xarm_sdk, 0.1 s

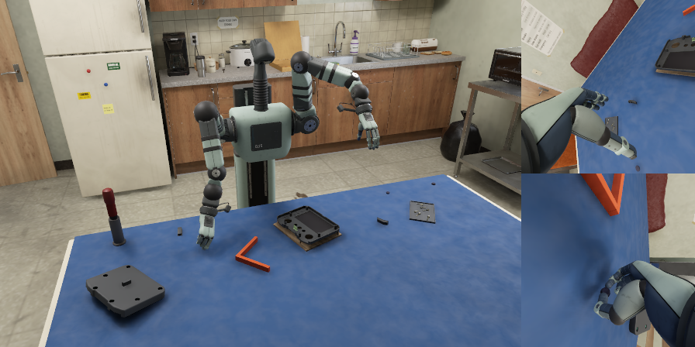R 529 -369 770, -10 -44 -89, 99 -3 -10, 5, tips 15 26 90, 15 51 91, 6 37 57, -8 35 51. L 412 329 1037, 0 0 -100, -100 0 0, 81, tips 13 10 103, 18 -89 104, 3 -89 105, -11 -90 102. Base. Camera 1677 -441 1615, -87 23 -44, 27 96 -3
right.set_servo_cartesian([528.8, -368.5, 770.1, -173.7, 26.3, 91.3])
right.set_gripper_position(56)
right.move_thumb(14.6, 25.9, 89.9)
right.move_index(15.1, 50.7, 91.2)
right.move_middle(5.6, 36.9, 57.3)
right.move_ring(-8.4, 34.8, 50.7)
left.set_servo_cartesian([412.1, 329.4, 1036.6, 179.8, 0.0, -90.0])
left.set_gripper_position(850)
left.move_thumb(12.6, 10.3, 103.3)
left.move_index(17.7, -89.0, 104.3)
left.move_middle(3.4, -89.5, 105.3)
left.move_ring(-10.6, -90.1, 102.1)
base.move(0.0, 0.0, 0.0)

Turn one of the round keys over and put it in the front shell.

right.set_servo_cartesian([529.2, -369.6, 771.1, -172.1, 35.9, 92.7])
right.set_gripper_position(31)
right.move_thumb(14.7, 27.0, 89.0)
right.move_index(15.2, 49.6, 90.2)
right.move_middle(5.6, 36.9, 57.7)
left.set_servo_cartesian([412.1, 329.7, 1036.4, 179.8, 0.0, -90.0])
